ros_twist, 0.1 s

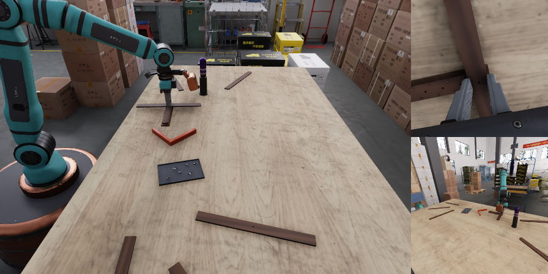R 691 72 33, 1 0 -100, 13 99 0, 23. Base. Camera 731 -994 572, 10 81 -58, 99 -13 -1

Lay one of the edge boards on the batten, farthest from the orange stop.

twist: {linear: {x: 0.000, y: 0.000, z: 0.000}, angular: {x: 0.00, y: 0.00, z: 0.00}}
gripper: {position: 0.020}
cmd_vel: {linear: {x: 0.000, y: 0.000}, angular: {z: 0.00}}
